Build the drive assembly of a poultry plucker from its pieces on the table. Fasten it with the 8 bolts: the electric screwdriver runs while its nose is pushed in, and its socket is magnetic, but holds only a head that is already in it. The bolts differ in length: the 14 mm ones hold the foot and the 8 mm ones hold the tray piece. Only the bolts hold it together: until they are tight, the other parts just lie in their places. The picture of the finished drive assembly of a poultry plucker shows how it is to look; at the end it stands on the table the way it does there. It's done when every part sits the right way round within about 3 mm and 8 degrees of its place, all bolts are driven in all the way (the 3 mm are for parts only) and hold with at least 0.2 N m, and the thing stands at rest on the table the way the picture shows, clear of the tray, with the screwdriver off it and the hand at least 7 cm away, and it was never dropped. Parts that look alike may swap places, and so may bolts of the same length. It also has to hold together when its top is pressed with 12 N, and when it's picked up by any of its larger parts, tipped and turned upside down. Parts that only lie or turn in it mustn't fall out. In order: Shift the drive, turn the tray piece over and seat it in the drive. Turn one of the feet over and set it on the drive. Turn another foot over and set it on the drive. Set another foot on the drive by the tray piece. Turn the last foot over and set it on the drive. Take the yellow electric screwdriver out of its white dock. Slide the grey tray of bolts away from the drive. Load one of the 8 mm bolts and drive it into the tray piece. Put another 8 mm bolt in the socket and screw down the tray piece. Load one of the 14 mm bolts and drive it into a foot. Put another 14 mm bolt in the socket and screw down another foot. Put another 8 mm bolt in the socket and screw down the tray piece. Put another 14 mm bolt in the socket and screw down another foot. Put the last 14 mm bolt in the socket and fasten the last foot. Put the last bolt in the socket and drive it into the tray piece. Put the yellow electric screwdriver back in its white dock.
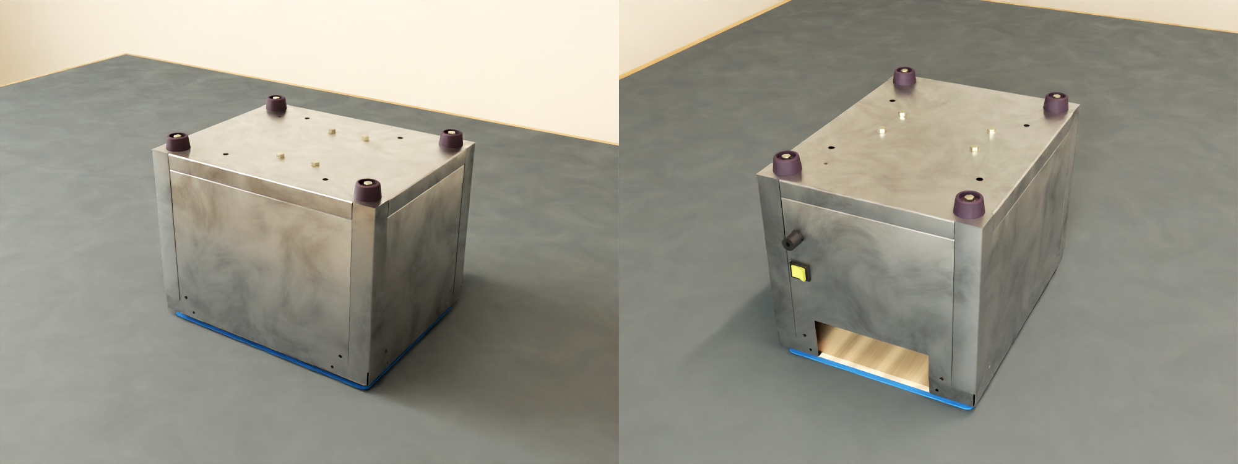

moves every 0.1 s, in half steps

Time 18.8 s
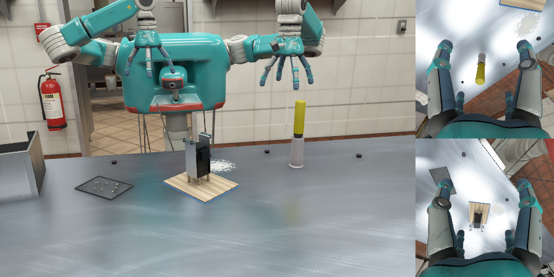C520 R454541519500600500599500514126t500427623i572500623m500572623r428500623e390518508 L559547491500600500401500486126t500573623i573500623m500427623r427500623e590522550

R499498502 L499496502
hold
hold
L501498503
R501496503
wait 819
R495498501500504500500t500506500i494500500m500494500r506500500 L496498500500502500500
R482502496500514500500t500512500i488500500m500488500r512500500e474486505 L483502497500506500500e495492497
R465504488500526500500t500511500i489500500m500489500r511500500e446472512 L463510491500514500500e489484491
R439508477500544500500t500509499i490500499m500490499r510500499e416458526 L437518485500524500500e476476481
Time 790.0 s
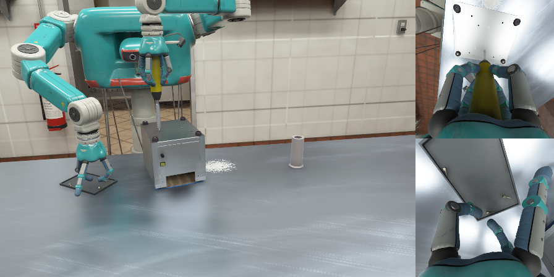C520 R417614469500600501599500486014t500487611i593500612m500514611r404500609e364530508 L464545490500600500597500475025t500519622i519500623m500480622r481500623e524492530

R504494512500442500500t500504500m500495500 Lt498473482i465502473m493536473r540502468
R507492516501420498500t500501499i503500497m500498499 Lt498473482i465502473m493536473r540502468
R507492519503410499500t500504497i502500498m500494496r502500502e499490497 Lt498473482i465502473m493536473r540502468
R506492520502404501500t500507495i499500501m500490493r504500503 Lt498473482i465502473m493536473r540502468
R506492520501402498500t500508495i497500503m500489492r505500504 Lt498473482i465502473m493536473r540502468
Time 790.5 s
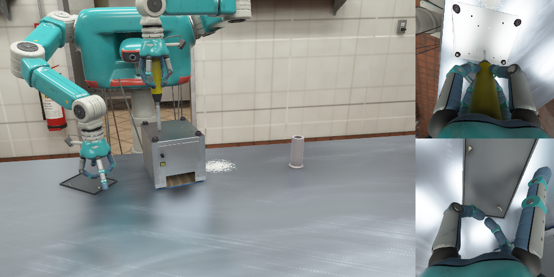C520 R419612473499600502584500555001t500493608i592500613m500507608r405500610e363529507 L464546490500600500597500475025t500519622i519500623m500480622r481500623e524493530

R506494520501402498500i496500503m500492495r505500504 Lt498473482i465502473m493536473r540502468
R506496520503402499500t500496504i504500497m500504505r497500498 Lt498473482i465502473m493536473r540502468
R509496520503402499500e505492499 Lt498473482i465502473m493536473r540502468
R509496520502404497500i506500495m500504504r495500496 L501496503t498473482i465502473m493536473r540502468
R507500519502412497500i504500496 Lt498473482i465502473m493536473r540502468
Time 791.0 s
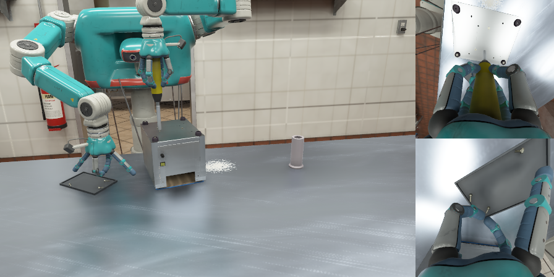C520 R421612478499600503507497600004t500491611i594500611m500508611r405500609e363527507 L464546490500600500597500475025t500519622i519500623m500480622r481500623e524493530

R503510514501432498500r499500499 Lt498473482i465502473m493536473r540502468
R503518511500454500500 Lt498473482i465502473m493536473r540502468
R503518507500476500500 Lt498473482i465502473m493536473r540502468
R501514503500490500500 Lt498473483i465502474m493536474r540502468
R499508502 Lt498473483i465502474m493536474r540502468
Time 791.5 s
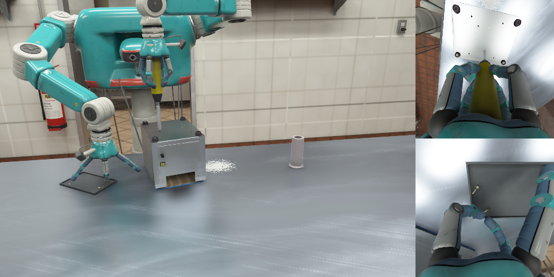C520 R422616480498600503469496595005t500491611i596500608m500509611r404500608e365530508 L464546490500600500597500475025t500519622i519500623m500480622r481500623e524493530

Lt498473483i465502474m493536474r540502468
Lt498473483i465502474m493536474r540502468
Lt498473483i465502474m493536474r540502468
Lt498473483i465502474m493536474r540502468
Lt498473483i465502474m493536474r540502468
Lt498473483i465502474m493536474r540502468
Lt498473483i465502474m493536474r540502468
Lt498473483i465502474m493536474r540502468
Lt498473483i465502474m493536474r540502468
Lt498473483i465502474m493536474r540502468
Lt498473483i465502474m493536474r540502468
Lt498473483i465502474m493536474r540502468
Lt498473483i465502474m493536474r540502468
Lt498473483i465502474m493536474r540502468
Lt498473483i465502474m493536474r540502468
Lt498473483i465502474m493536474r540502468
Lt498473483i465502474m493536474r540502468
Lt498473482i465502474m493536474r540502468
Lt498473482i465502474m493536474r540502468
Lt498473483i465502474m493536474r540502468
Lt498473483i465502474m493536474r540502468
Lt498473483i465502474m493536474r540502468
Lt498473483i465502474m493536474r540502468
Lt498473483i465502474m493536474r540502468
Lt498473483i465502474m493536474r540502468
Lt498473483i465502474m493536474r540502468
Lt498473483i465502474m493536474r540502468
Lt498473483i465502474m493536474r540502468
Lt498473483i465502474m493536474r540502468
Lt498473483i465502474m493536474r540502468
Lt498473482i465502474m493536474r540502468
Lt498473482i465502474m493536474r540502468
Lt498473483i465502474m493536474r540502468
Lt498473483i465502474m493536474r540502468
Lt498473483i465502474m493536474r540502468
Lt498473483i465502474m493536474r540502468
Lt498473483i465502474m493536474r540502468
Lt498473483i465502474m493536474r540502468
Lt498473483i465502474m493536474r540502468
Lt498473483i465502474m493536474r540502468
Lt498473482i465502474m493536474r540502468
Lt498473482i465502474m493536474r540502468
Lt498473483i465502474m493536474r540502468
Lt498473483i465502474m493536474r540502468
Lt498473483i465502474m493536474r540502468
Lt498473483i465502474m493536474r540502468
Lt498473483i465502474m493536474r540502468
Lt498473483i465502474m493536474r540502468
Lt498473483i465502474m493536474r540502468
Lt498473483i465502474m493536474r540502468
Lt498473483i465502474m493536474r540502468
Lt498473483i465502474m493536474r540502468
Lt498473482i465502474m493536474r540502468
Lt498473482i465502474m493536474r540502468
Lt498473483i465502474m493536474r540502468
Lt498473483i465502474m493536474r540502468
Lt498473483i465502474m493536474r540502468
Lt498473483i465502474m493536474r540502468
Lt498473483i465502474m493536474r540502468
Lt498473483i465502474m493536474r540502468
Lt498473483i465502474m493536474r540502468
Lt498473483i465502474m493536474r540502468
Lt498473483i465502474m493536474r540502468
Lt498473483i465502474m493536474r540502468
Lt498473482i465502474m493536474r540502468
Lt498473482i465502474m493536474r540502468
Lt498473483i465502474m493536474r540502468
Lt498473483i465502474m493536474r540502468
Lt498473483i465502474m493536474r540502468
Lt498473483i465502474m493536474r540502468
Lt498473482i465502474m493536473r540502468
Lt498473482i465502474m493536473r540502468
Lt498473483i465502474m493536474r540502468
Lt498473483i465502474m493536474r540502468
Lt498473483i465502474m493536474r540502468
Lt498473482i465502474m493536473r540502468
Lt498473482i465502474m493536473r540502468
Lt498473483i465502474m493536474r540502468
Lt498473483i465502474m493536474r540502468
Lt498473483i465502474m493536474r540502468
Lt498473482i465502474m493536473r540502468
Lt498473482i465502474m493536473r540502468
Lt498473483i465502474m493536474r540502468
Lt498473483i465502474m493536474r540502468
Lt498473483i465502474m493536474r540502468
Lt498473482i465502474m493536473r540502468
Lt498473482i465502474m493536473r540502468
Lt498473483i465502474m493536474r540502468
